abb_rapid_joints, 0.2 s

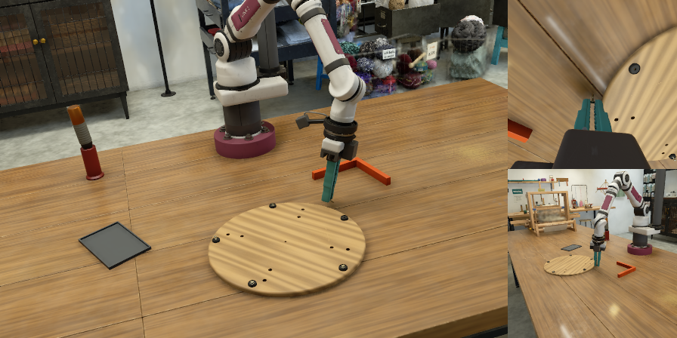R joints -19 47 96 -30 50 -29, 401 87 29, -3 -21 -98, 73 -67 12, 6. Camera 1395 -280 634, -88 19 -45, 25 96 -10
MoveAbsJ [-18.8,46.9,96.5,-29.7,50.3,-29.0], vmax, fine, tool0;
g_MoveTo 6.0;

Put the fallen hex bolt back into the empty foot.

MoveAbsJ [-24.7,52.0,88.1,-45.3,64.2,-34.6], vmax, fine, tool0;
g_MoveTo 0.3;
